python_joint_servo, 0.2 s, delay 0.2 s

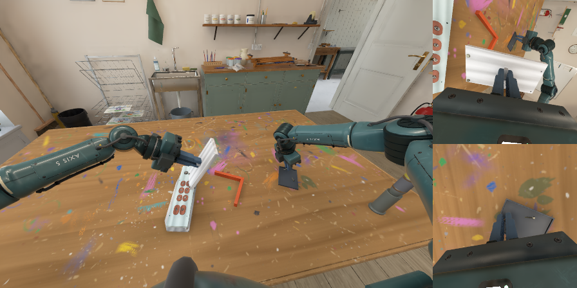R joints 92 46 -120 73 -101 72 118, 540 -426 790, 4 -38 -92, -100 -8 0, 6. L joints 75 38 -80 97 -63 46 43, 473 -17 950, 0 -85 -53, 0 -53 85, 6. Torso joints 342. Base. Camera 115 -16 1284, 79 -14 -60, -18 -98 0
right.servo_j([1.605, 0.797, -2.098, 1.267, -1.769, 1.258, 2.056])
right.gripper.move(0.006)
left.servo_j([1.303, 0.658, -1.389, 1.699, -1.107, 0.796, 0.745])
left.gripper.move(0.006)
torso.move(0.342)
base.move(0.000, 0.000, 0.000)

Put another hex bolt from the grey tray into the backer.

right.servo_j([1.711, 0.851, -2.041, 1.358, -1.687, 1.353, 1.863])
right.gripper.move(0.000)
left.servo_j([1.303, 0.659, -1.388, 1.699, -1.106, 0.796, 0.744])
left.gripper.move(0.000)
